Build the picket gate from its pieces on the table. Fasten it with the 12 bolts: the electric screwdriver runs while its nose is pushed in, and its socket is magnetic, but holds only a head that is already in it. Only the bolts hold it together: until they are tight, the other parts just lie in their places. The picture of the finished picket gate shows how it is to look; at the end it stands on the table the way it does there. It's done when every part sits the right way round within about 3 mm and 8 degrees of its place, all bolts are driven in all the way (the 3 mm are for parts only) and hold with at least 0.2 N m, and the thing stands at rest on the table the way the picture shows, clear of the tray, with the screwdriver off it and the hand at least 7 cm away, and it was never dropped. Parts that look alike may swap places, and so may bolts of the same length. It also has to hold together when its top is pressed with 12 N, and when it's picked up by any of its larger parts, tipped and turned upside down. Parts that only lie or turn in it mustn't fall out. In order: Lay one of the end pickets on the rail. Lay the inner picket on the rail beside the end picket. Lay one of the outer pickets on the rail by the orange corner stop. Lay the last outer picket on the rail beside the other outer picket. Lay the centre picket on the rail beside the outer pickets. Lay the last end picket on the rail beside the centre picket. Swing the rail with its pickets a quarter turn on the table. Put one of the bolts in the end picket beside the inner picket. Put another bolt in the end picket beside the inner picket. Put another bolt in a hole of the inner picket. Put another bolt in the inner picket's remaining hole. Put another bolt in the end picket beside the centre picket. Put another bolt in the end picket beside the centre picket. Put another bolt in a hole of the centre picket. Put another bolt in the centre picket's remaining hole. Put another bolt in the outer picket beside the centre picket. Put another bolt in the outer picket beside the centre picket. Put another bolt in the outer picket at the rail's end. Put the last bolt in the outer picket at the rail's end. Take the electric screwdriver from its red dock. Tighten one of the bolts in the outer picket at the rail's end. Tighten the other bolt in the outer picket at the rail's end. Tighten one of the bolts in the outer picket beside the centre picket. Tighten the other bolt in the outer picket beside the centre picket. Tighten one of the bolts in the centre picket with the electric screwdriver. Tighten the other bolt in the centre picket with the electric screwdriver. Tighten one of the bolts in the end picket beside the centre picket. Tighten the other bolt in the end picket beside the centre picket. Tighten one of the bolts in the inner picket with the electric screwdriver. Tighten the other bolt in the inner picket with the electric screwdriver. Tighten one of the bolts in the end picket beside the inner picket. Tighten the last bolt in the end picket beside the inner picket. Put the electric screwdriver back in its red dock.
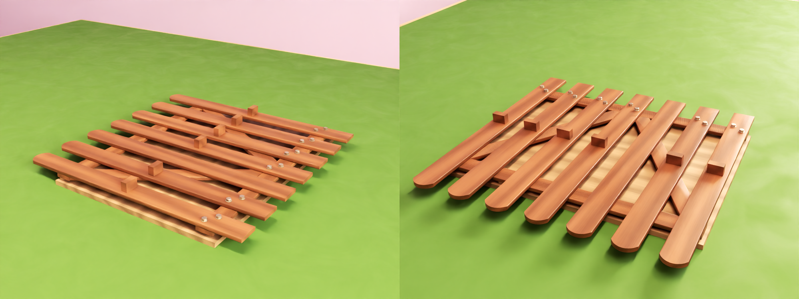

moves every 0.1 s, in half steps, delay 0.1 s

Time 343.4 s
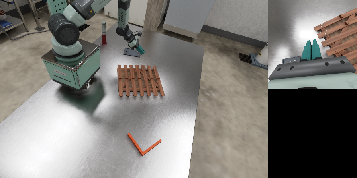C549 R539667487574566485480500402006e489551469

R497502466492532479500
R497504466492532479500
R495504468490530479500
R493506467490530479500
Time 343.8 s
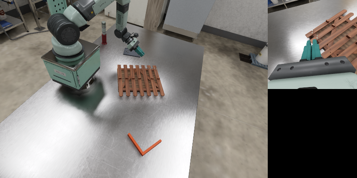C549 R539668480577553465459500409006e489558476

R492508465488532481500
R493510467488532483500
R489512467486532481500
R487516467484530481500
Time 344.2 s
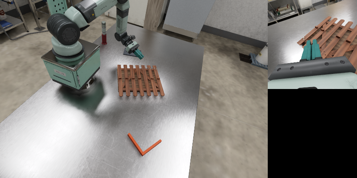C549 R537669473573538443439500421006e489567482

R489522467484530485500
R489528467487528487500
R489538475489522489500
R490544483491516493500
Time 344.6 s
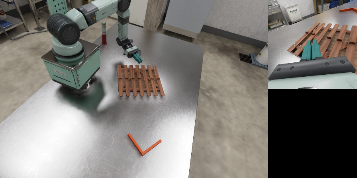C549 R535674466563524426424500435006e490580486

R495538490496508496500
R498526496
R500514500500500500500
hold
